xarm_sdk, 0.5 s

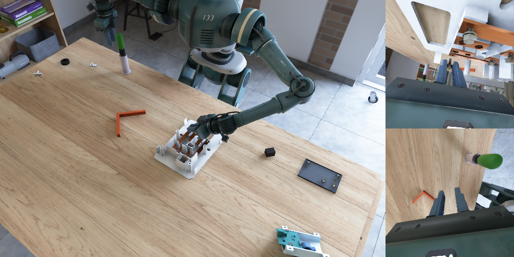R 329 -310 266, -1 1 -100, -97 -26 1, 24. L 392 168 52, -1 -79 -62, 100 -1 -1, 13. Base. Camera 1104 669 1027, -55 -38 -75, -57 82 0
right.set_servo_cartesian([328.9, -310.2, 266.3, 179.7, 0.6, -75.2])
right.set_gripper_position(187)
left.set_servo_cartesian([392.5, 168.2, 51.8, -179.3, 52.0, 89.9])
left.set_gripper_position(104)
base.move(0.0, 0.0, 0.0)

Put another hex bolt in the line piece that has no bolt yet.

left.set_servo_cartesian([396.7, 168.9, 45.2, -178.9, 51.6, 90.7])
left.set_gripper_position(0)
base.move(0.0, -0.1, 0.0)
